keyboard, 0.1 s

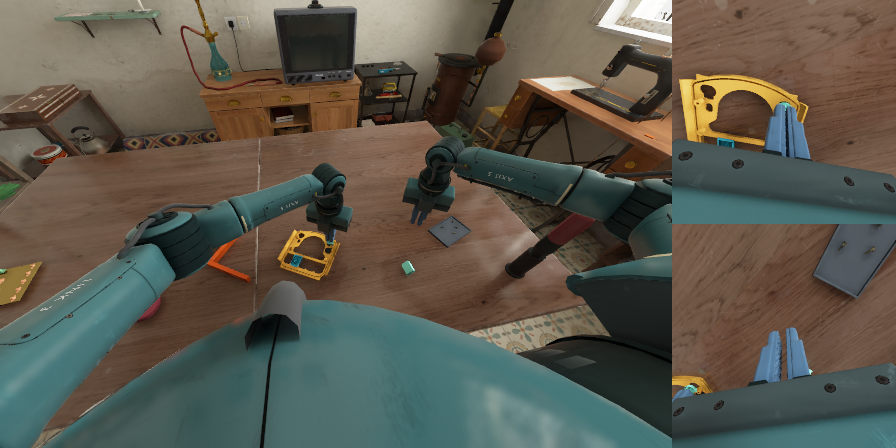R 227 480 408, 0 100 0, 94 0 -33, 8. L -17 526 382, 0 100 1, 94 0 -33, 1. Base. Camera 568, 0 77 63, 100 0 0

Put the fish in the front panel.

L> x1
